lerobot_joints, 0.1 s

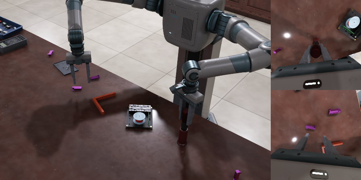R joints 108 45 -125 99 -77 62 1, 624 -289 73, 2 10 -100, -72 69 5, 65. L joints 109 54 -112 102 -81 81 32, 598 352 145, 0 0 -100, -23 -97 0, 37. Torso joints 621. Base. Camera 1709 943 1217, -63 -50 -60, -63 77 2
{"right_j1.pos": 108.2, "right_j2.pos": 45.2, "right_j3.pos": -124.6, "right_j4.pos": 99.1, "right_j5.pos": -77.1, "right_j6.pos": 61.9, "right_j7.pos": 0.5, "right_grip.pos": 51, "left_j1.pos": 108.7, "left_j2.pos": 53.7, "left_j3.pos": -112.2, "left_j4.pos": 102.3, "left_j5.pos": -80.9, "left_j6.pos": 81.1, "left_j7.pos": 32.3, "left_grip.pos": 29, "t1.pos": 620.5, "forward.pos": 0.0, "left.pos": 0.0, "turn_left.pos": 0.0}

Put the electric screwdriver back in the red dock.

{"right_j1.pos": 106.8, "right_j2.pos": 46.2, "right_j3.pos": -124.7, "right_j4.pos": 97.4, "right_j5.pos": -80.2, "right_j6.pos": 65.8, "right_j7.pos": 4.8, "right_grip.pos": 51, "left_j1.pos": 109.0, "left_j2.pos": 53.7, "left_j3.pos": -113.2, "left_j4.pos": 102.4, "left_j5.pos": -80.8, "left_j6.pos": 80.3, "left_j7.pos": 32.3, "left_grip.pos": 21, "t1.pos": 620.4, "forward.pos": 0.0, "left.pos": -0.1, "turn_left.pos": 0.0}
